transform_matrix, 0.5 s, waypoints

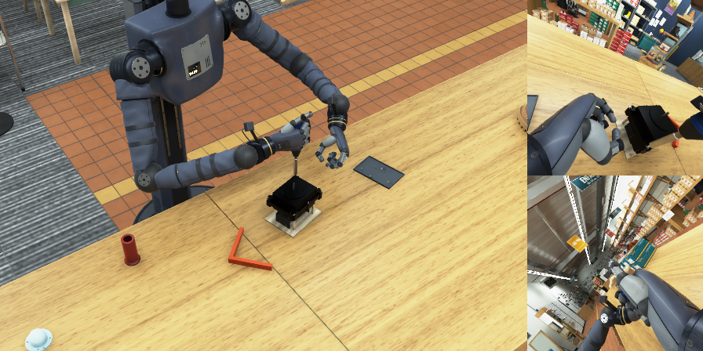R 508 51 292, -26 96 10, 96 25 13, 0, tips 66 95 79, 21 41 78, 5 38 75, -11 36 74, -29 44 76. L 579 75 121, -15 -85 -51, -98 9 15, 4, tips 17 -33 107, 18 -61 108, 6 -43 74, -10 -40 66, -21 -39 59. Base. Camera 1391 -1172 1415, -48 56 -67, 76 64 -1
right matrix: -0.103 0.959 -0.263 0.508 -0.128 0.249 0.960 0.051 0.986 0.133 0.098 0.292; gripper: 0.000; thumb: 0.066 0.095 0.079; index: 0.021 0.041 0.078; middle: 0.005 0.038 0.075; ring: -0.011 0.036 0.074; little: -0.029 0.044 0.076
left matrix: 0.087 -0.984 -0.153 0.579 -0.522 0.086 -0.848 0.075 0.848 0.154 -0.507 0.121; gripper: 0.004; thumb: 0.017 -0.033 0.107; index: 0.018 -0.061 0.108; middle: 0.006 -0.043 0.074; ring: -0.010 -0.040 0.066; little: -0.021 -0.039 0.059
base: 0.000 0.000 0.000

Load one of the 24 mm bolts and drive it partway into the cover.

right matrix: -0.100 0.960 -0.262 0.507 -0.129 0.249 0.960 0.053 0.987 0.130 0.098 0.282; thumb: 0.064 0.096 0.080; index: 0.022 0.042 0.072; middle: 0.005 0.040 0.069; ring: -0.011 0.037 0.069; little: -0.029 0.044 0.073
left matrix: 0.087 -0.984 -0.153 0.579 -0.523 0.086 -0.848 0.075 0.848 0.154 -0.507 0.121; gripper: 0.003; thumb: 0.018 -0.034 0.106; index: 0.018 -0.060 0.108; middle: 0.006 -0.043 0.075
